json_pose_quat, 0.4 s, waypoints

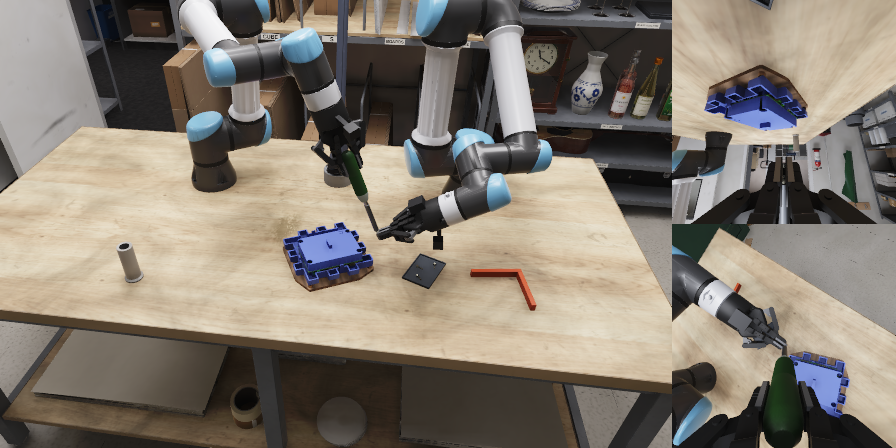R 471 89 346, 1 36 -93, 61 -74 -28, 30. L 474 184 161, 0 -86 -51, 100 -1 0, 3. Camera 1449 198 917, -79 -11 -60, -14 99 0
{"right": {"position": [0.471, 0.089, 0.346], "rotation": [0.172, -0.931, -0.316, -0.062], "gripper": 0.030}, "left": {"position": [0.474, 0.184, 0.161], "rotation": [0.351, 0.617, 0.612, -0.350], "gripper": 0.003}}

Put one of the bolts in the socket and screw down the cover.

{"right": {"rotation": [0.168, -0.927, -0.329, -0.063], "gripper": 0.010}, "left": {"position": [0.474, 0.183, 0.164], "rotation": [0.352, 0.616, 0.612, -0.350], "gripper": 0.000}}
